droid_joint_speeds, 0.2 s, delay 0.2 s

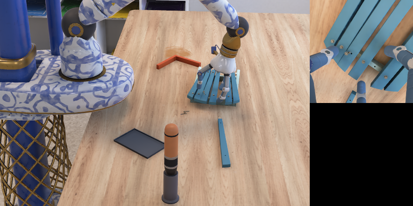R joints -1 50 10 89 -4 57 17, 513 78 55, -26 3 -97, 96 -10 -26, 89, tips 0 -53 146, 45 26 147, -46 26 147. Torso joints 521. Base. Camera 415 -1570 903, -6 87 -48, 100 7 0

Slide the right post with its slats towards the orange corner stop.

[-0.01, 0.03, 0.00, 0.00, 0.00, -0.02, 0.01, 0.37, 0.000, 0.000, 0.000, 0.000, 0.000, 0.000, 0.000, 0.000, 0.000, 0.000, 0.000, 0.000, 0.00]
